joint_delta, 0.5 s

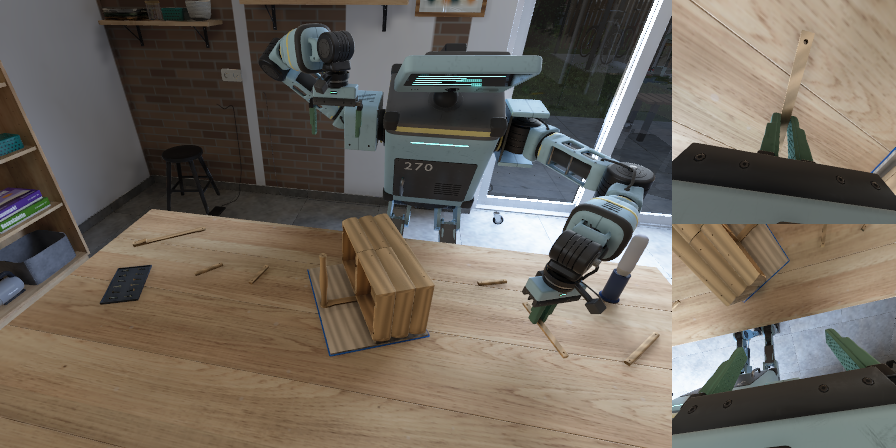R joints 24 124 46 122 -41 98 -128, 320 -291 1142, 0 0 -100, 0 -100 0, 110. L joints 116 38 -93 78 92 -86 62, 588 254 817, -8 -3 -100, 39 -92 0, 12. Torso joints 353. Base. Camera 1274 -88 1468, -82 -18 -54, -21 98 0

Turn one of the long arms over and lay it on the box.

L513464558421649388596497
